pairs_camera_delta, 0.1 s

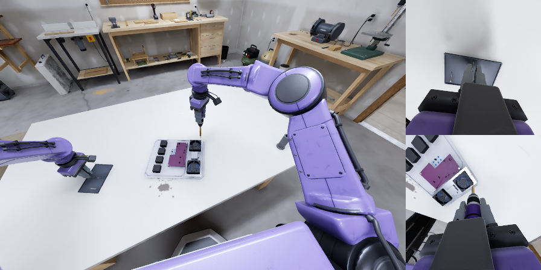R -12 -86 666, 0 66 75, 45 -68 59, 32. L -561 190 655, -7 65 75, 5 -75 66, 9. Base. Camera 658, 0 -66 -75

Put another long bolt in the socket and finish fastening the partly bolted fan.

R: position x=+0 y=+0 z=-1 grip=-32 | L: position x=+0 y=+0 z=+0 grip=+1
